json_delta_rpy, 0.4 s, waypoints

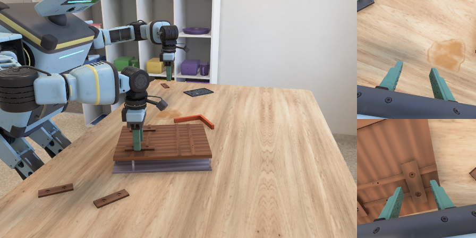R 542 -250 845, 0 0 -100, 25 -97 0, 54. L 479 330 912, -1 0 -100, 18 -98 0, 54. Base. Camera 893 -1074 1286, -24 90 -38, 97 25 -1

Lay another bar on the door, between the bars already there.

{"right": {"position": {"x": -29.6, "y": -32.7, "z": 8.2}, "rotation": {"roll": 0.1, "pitch": -0.1, "yaw": -24.3}}, "left": {"position": {"x": -0.2, "y": -0.2, "z": -0.1}}}
